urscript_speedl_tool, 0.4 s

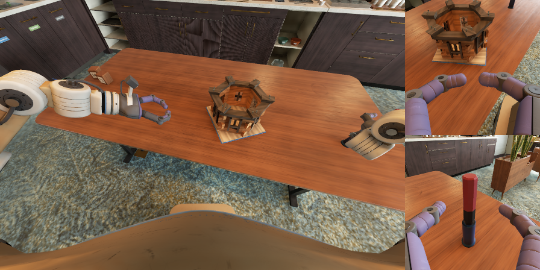R 665 376 310, 85 21 49, 50 0 -87, 75, tips 0 -46 146, 0 45 146. L -112 325 329, 79 50 36, 41 0 -91, 15, tips 0 16 130, 0 -15 130. Base. Head 0 55. Camera 594, 0 82 57, 100 0 0

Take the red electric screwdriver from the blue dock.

speedl(in_tool([-0.095, -0.044, 0.010, -0.35, 0.00, 0.07]), a=5) # right
rq_move(103) # right
set_thumb([0.000, 0.000, 0.000]) # right
set_index([0.000, 0.000, 0.000]) # right
speedl(in_tool([0.000, 0.000, 0.000, 0.00, 0.00, 0.00]), a=5) # left
rq_move(225) # left
set_thumb([0.000, 0.000, 0.000]) # left
set_index([0.000, 0.000, 0.000]) # left
set_base([0.000, 0.000, 0.000])
set_head([0.00, 0.00])
